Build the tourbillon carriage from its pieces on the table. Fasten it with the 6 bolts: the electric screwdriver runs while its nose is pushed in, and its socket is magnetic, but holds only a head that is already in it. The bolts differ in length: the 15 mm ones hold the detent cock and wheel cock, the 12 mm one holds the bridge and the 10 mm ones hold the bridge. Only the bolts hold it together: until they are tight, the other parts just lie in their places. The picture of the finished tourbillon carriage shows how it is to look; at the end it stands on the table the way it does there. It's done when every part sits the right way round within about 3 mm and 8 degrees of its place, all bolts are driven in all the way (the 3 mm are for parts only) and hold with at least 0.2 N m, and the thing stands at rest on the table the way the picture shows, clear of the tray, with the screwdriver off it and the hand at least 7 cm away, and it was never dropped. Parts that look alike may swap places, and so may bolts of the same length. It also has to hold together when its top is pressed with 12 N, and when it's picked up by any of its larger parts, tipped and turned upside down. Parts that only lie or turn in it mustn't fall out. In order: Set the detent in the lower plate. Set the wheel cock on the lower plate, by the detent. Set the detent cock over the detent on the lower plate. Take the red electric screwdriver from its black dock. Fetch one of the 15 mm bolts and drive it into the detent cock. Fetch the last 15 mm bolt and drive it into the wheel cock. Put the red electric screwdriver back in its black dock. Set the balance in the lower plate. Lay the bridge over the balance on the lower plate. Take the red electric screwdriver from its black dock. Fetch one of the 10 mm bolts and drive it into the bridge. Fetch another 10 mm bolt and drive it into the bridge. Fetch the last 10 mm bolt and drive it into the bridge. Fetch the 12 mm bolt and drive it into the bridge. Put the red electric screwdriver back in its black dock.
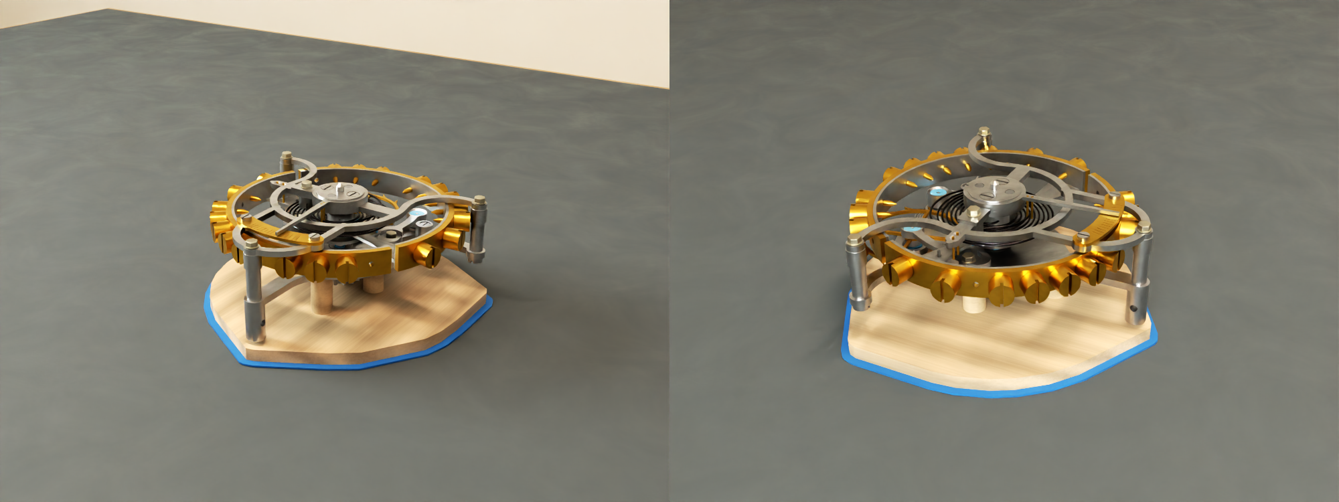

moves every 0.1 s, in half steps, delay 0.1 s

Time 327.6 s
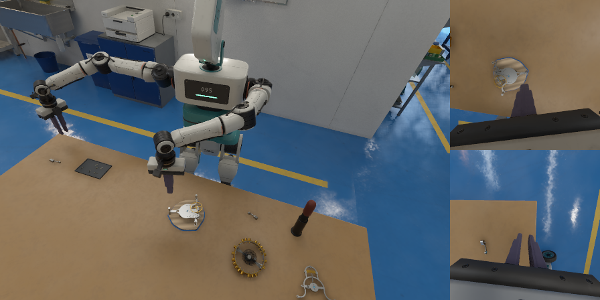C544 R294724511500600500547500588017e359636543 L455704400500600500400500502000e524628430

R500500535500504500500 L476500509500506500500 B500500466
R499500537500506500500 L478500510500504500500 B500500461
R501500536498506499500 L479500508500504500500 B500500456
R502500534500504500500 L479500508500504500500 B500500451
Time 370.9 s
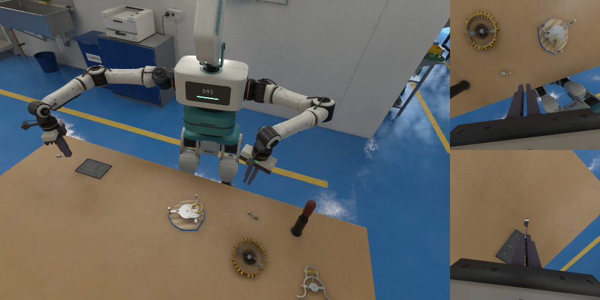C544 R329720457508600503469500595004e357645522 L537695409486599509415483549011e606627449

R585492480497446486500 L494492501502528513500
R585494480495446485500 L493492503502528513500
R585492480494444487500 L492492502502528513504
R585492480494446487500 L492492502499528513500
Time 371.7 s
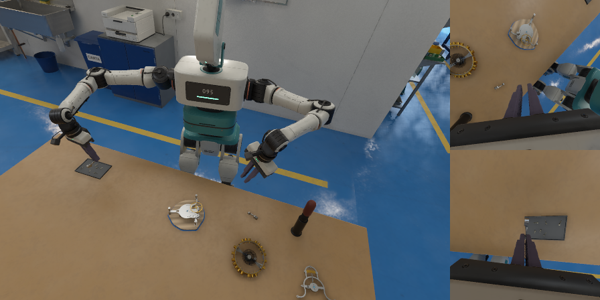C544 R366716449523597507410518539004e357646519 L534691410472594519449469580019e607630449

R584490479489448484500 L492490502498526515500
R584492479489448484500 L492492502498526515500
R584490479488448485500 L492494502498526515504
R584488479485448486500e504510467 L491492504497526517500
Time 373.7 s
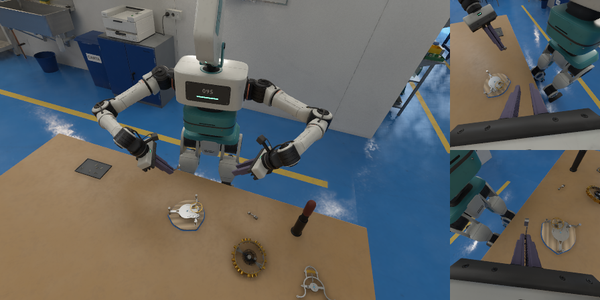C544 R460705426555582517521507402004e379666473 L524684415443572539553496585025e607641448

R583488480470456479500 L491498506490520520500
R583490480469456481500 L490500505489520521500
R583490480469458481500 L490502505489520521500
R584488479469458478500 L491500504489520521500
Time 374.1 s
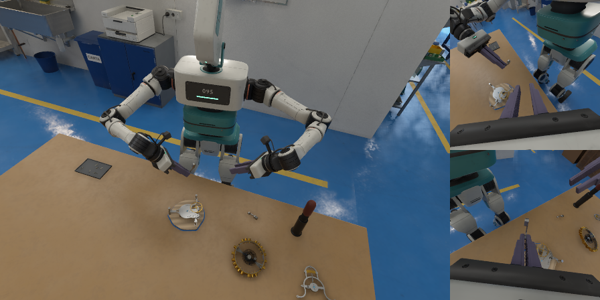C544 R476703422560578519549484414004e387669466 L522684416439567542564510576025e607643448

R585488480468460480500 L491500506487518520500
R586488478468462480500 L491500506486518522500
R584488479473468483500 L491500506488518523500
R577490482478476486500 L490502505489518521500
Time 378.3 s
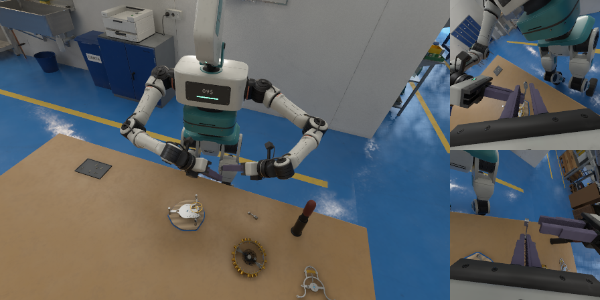C544 R509698414568570521570446453004e413670452 L515688421431554548572545553025e607651449

L483514513496500502500
L484512511
L486510508
L490508505
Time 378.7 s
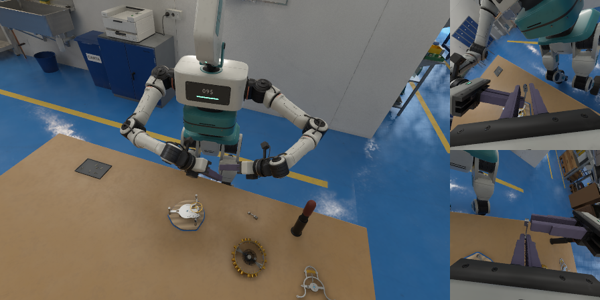C544 R509698414568570521570446453004e413670452 L511691424430555546571548551025e607653450

L492506505
hold
hold
L500500500500500500493
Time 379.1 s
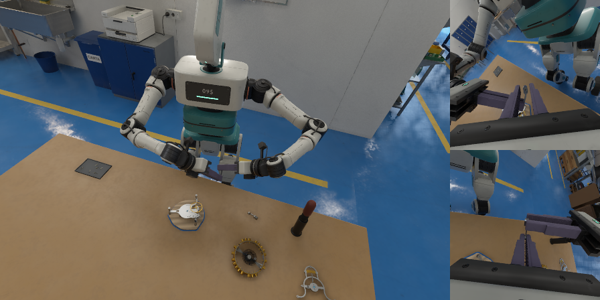C544 R509698414568570521570446453004e413670452 L510692425430555546571548551025e607654450

hold
hold
L500500500500500500504
L500500500500500500493
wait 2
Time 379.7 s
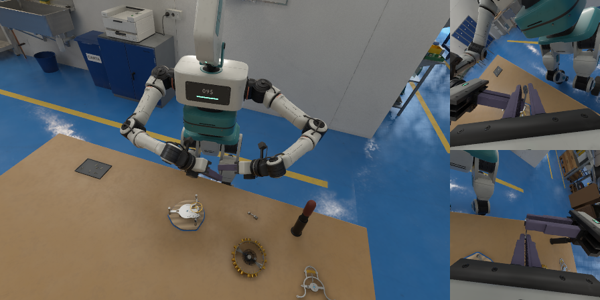C544 R509698414568570521570446453004e413670452 L510692425430555546571548551019e607654450

L500500500500500500504
L500500500500500500496
hold
L500500500500500500496
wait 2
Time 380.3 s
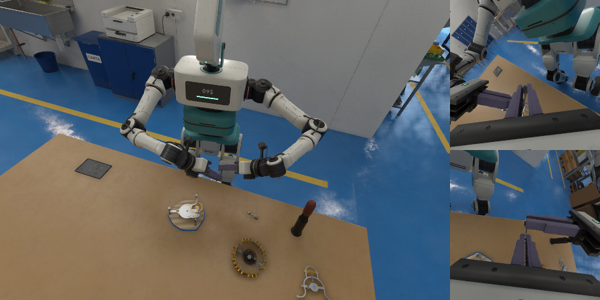C544 R509698414568571521570446453004e413670452 L510692425430555546571548551012e607654450

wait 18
R500500500500500500515
hold
hold
hold
hold
hold
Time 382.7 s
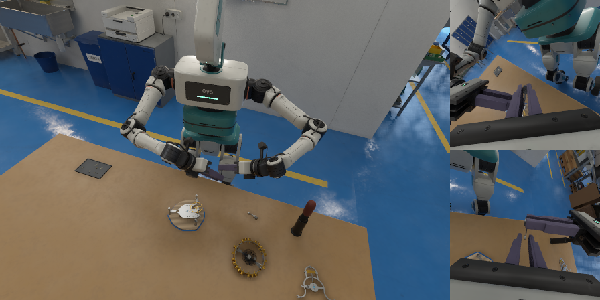C544 R509698414568571521570446453019e413670452 L510692425430555546571548551012e607654450

R497496501
R484484495
R466470491499500502500
R446462488499500506500
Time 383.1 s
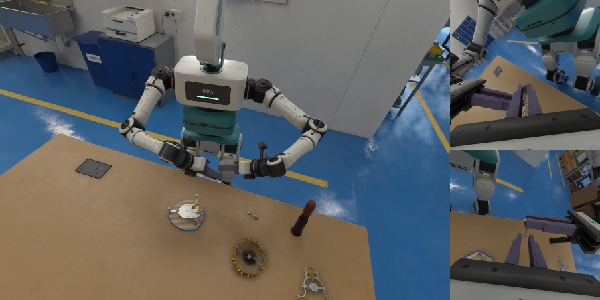C544 R506695413567571521571447453019e411668452 L510692425430555546571548551012e607654450

R429462489498500511500 L497502498501500498500
R415474497495500516500 L480508490503494488500
R406492503494500522500 L463516480506486475500e471482471
R400506509493500524500 L455522474506480464500
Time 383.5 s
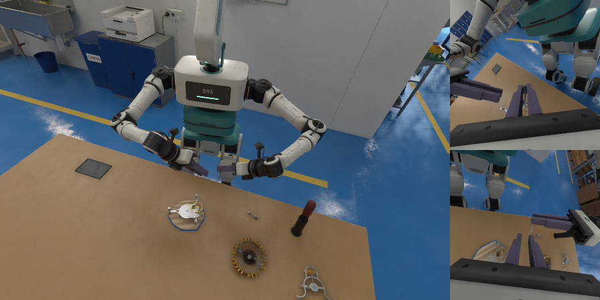C544 R487689413559579518576454455019e401661454 L506694423433560545573540556012e604652446

R400514514493500524500 L453524473506474456500
R401520516494500525500 L453524473505468454500
R400522518494498525500 L454524472504466455500
R400522518494498525500 L454524472503464457500
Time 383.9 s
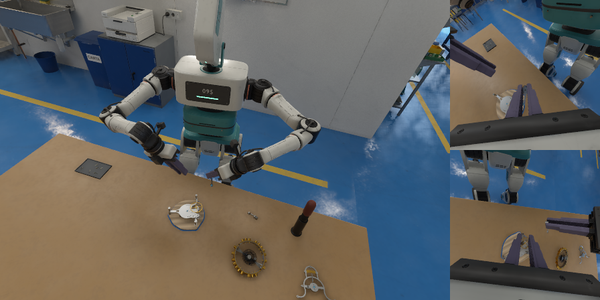C544 R465693416543589513584466457019e389659460 L495699417448578535567512573012e591645437

R400524518494500525500 L455524470500462458500
R401524516493500526500 L457522471497460458500e423454469
R401522516493500526500 L456524473496460460500
R402522517493500524500 L456526473494460464500
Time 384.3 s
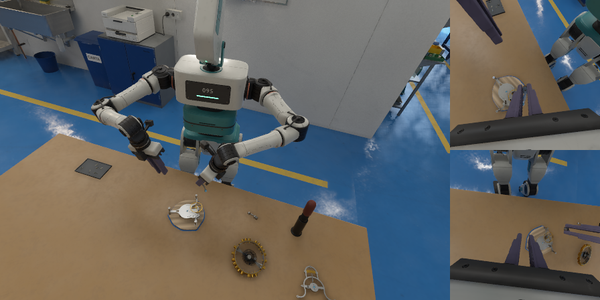C544 R446697419528596508588478459019e381656466 L486704411465591524547495588012e579638431

R401524519493498524500 L458530472491458464500
R402520517494500525500 L462532474489456465500
R408518516495500523500 L465536476487456468500
R422516516496500518500 L471546478485458472500
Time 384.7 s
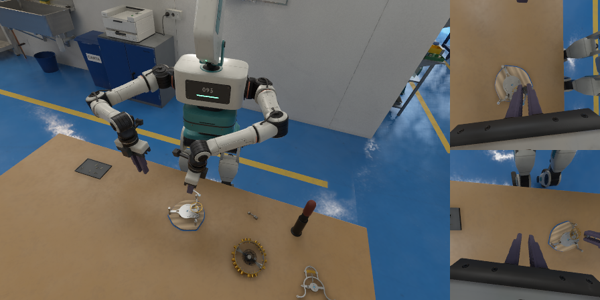C544 R424702423510599503591492459019e372654477 L477711405486599510515492599012e558632427

R436514512496500514500 L478556482487466476500
R447512510496500510500 L489558491492480486500e449516506
R461508506499500506500 L497554498
R482502503 L500536500
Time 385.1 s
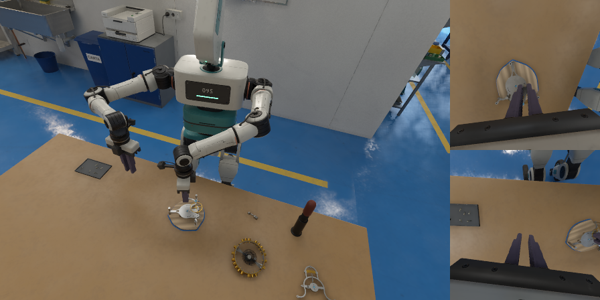C544 R409706426500600500592500460019e366654486 L474724402500600501493499600012e540635428

R496498500 L502522501
L502514501
L500510500
L500506500
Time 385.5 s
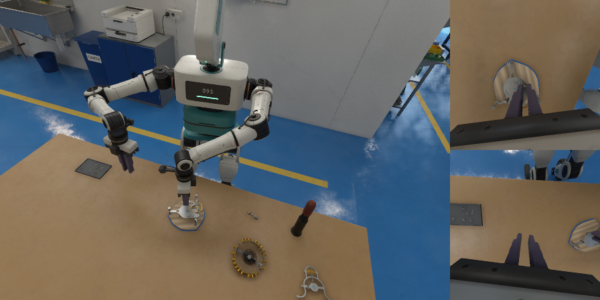C544 R409705426500600500591500460019e366653486 L474728402500600501493499600012e540637428

L500504500
hold
L500502500
hold
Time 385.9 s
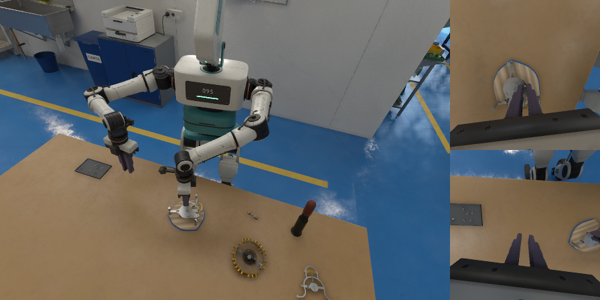C544 R409705426500600500591500460019e366653486 L474729402500600501494499600012e540638428

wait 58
L500502500
L501506498
L501510498
L503510499
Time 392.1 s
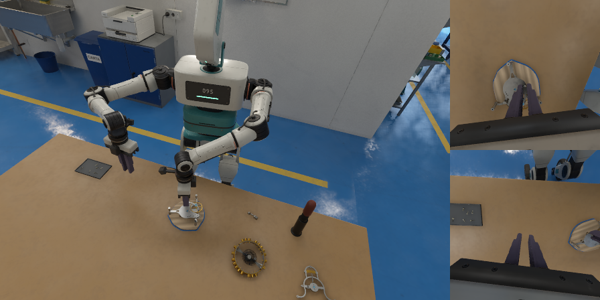C544 R409705426500600500591500460019e366653486 L474730402500600501494499600012e540638428

L503506499
hold
hold
L500502500
L500502500501502498500
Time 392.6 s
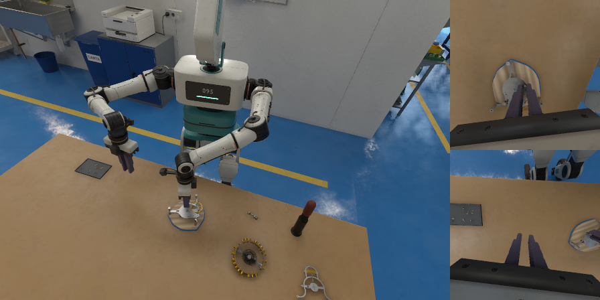C544 R409705426500600500591500460019e366653486 L474731402500600501494499600012e540639428

hold
L498500499500500500500
L500502500
hold
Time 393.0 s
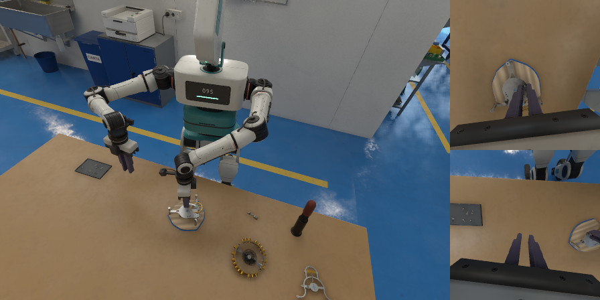C544 R409705426500600500591500460019e366653486 L474731402500600501494499600012e540639428

hold
hold
L500502500
hold
hold
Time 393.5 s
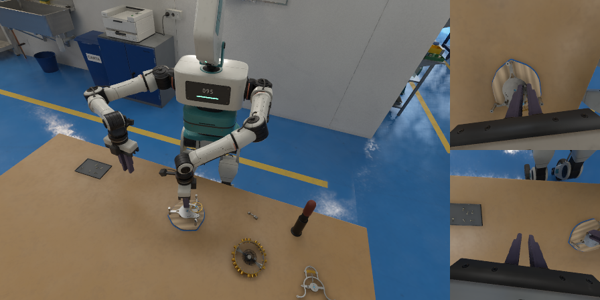C544 R409705426500600500591500460019e366653486 L474732402500600501494499600012e540639428

L500502500
L499504502
hold
L500504500
L500504500500500500500
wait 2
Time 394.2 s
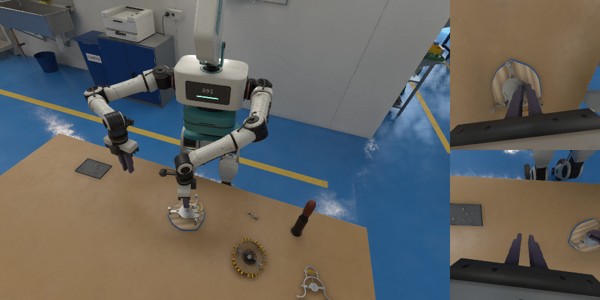C544 R409705426500600500591500460019e366653486 L474732402500600501494499600012e539640428

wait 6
L500502500500500500514
L500502500500500500507
hold
hold
hold
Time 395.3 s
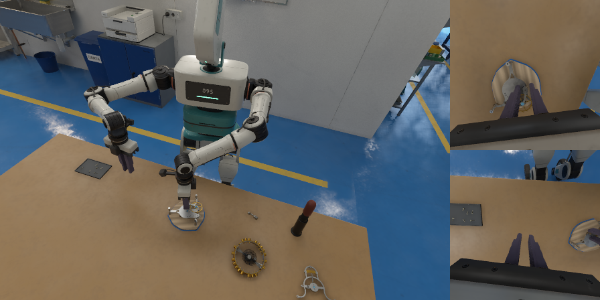C544 R409705426500600500591500460019e366653486 L474732402500600501494499600019e539640428

hold
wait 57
L500488500
L500464500
L504444500
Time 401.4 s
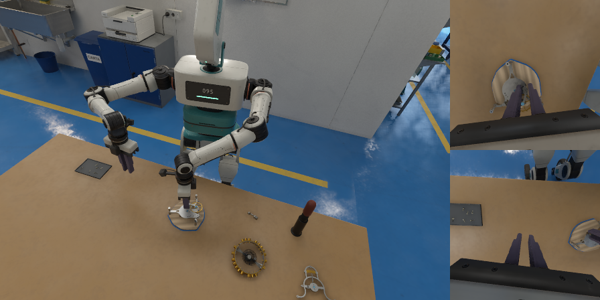C544 R409705426500600500591500460019e366653486 L474730402500600501494499600019e540638428

L509432501500504500500
L529438499500510500504
L560456497500516500500
R500500500 L585478496502522501500
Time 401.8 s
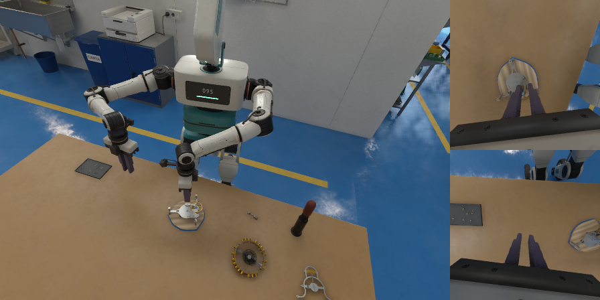C544 R409705426500600500591500460019e366653486 L479717402500600500500500600019e549630428

L596498496502526501500
L603510497501526498500e589494508
L604518498501526498500
L603520497500526500500
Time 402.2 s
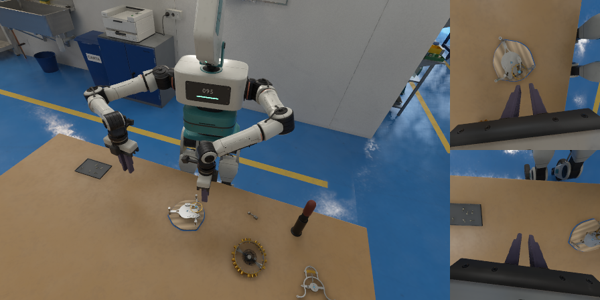C544 R409705426500600500591500460019e366653486 L501716401500600500519500598023e570628430

L603520500500528500500
L602518499501528498503
L602520499501526498500
L600526498501526498500e568508535
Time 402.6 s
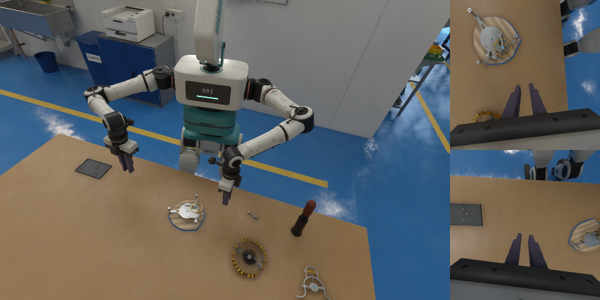C544 R409705426500600500591500460019e366653486 L523721401499600500539501592023e589631436

L594532497500526500497
L575538497500520500500
L553546498501514498500
L532546498501510498500
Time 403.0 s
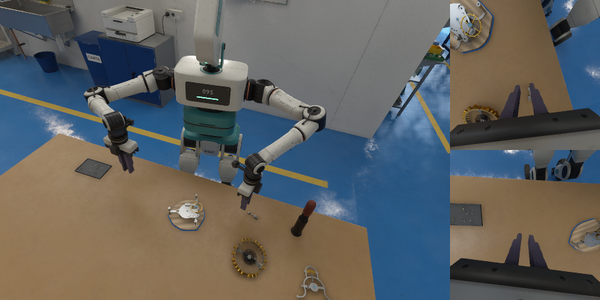C544 R409705426500600500591500460019e366654486 L541727400499600500553501585026e598633442

L512536500
L503524499
L500514500
L498508499
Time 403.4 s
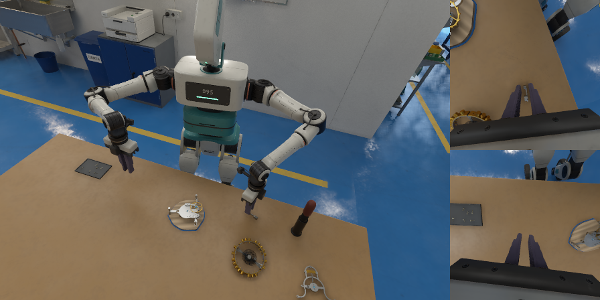C544 R409705426500600500591500460019e366654486 L545736400499600500557500582021e599637442

hold
L500500500
hold
hold
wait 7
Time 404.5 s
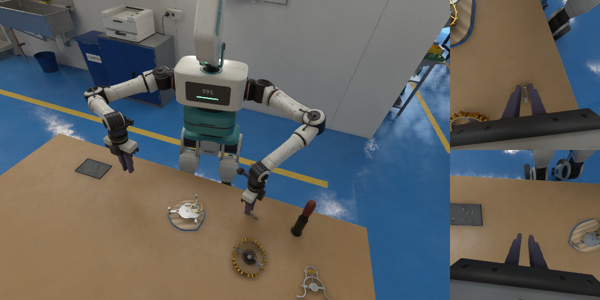C544 R409705426500600500591500460019e366654486 L545736400499600500557500582021e599638442

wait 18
L500502500
L501508498
L501512498
L500512500
L500512500
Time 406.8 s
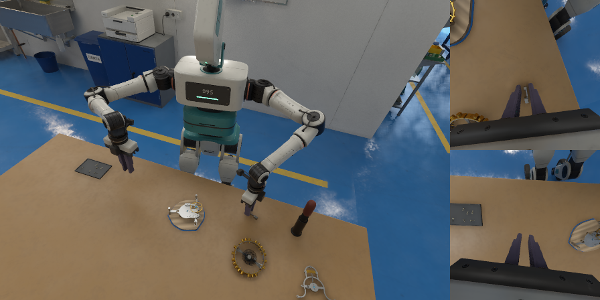C544 R409705426500600500591500460019e366654486 L545738400499600500557500582021e599639441

L500510500
L500508500
L500506500
L500504500
